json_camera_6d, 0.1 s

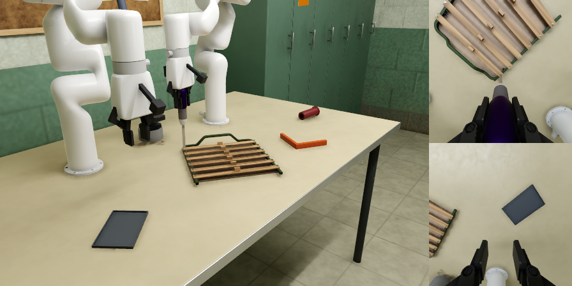R -191 -25 865, 2 93 37, -68 28 -68, 40. L -114 -149 1225, 5 93 35, -54 32 -77, 36. Camera 512, -2 -93 -37
{"right": {"position": [-0.191, -0.025, 0.865], "rotation": [0.734, 0.237, -0.637, -0.679, 0.284, -0.677], "gripper": 0.040}, "left": {"position": [-0.114, -0.149, 1.225], "rotation": [0.838, 0.151, -0.525, -0.544, 0.323, -0.775], "gripper": 0.036}}

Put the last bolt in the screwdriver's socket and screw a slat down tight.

{"right": {"position": [-0.191, -0.025, 0.865], "rotation": [0.734, 0.236, -0.637, -0.679, 0.284, -0.677], "gripper": 0.040}, "left": {"position": [-0.113, -0.145, 1.228], "rotation": [0.838, 0.152, -0.524, -0.543, 0.324, -0.775], "gripper": 0.000}}
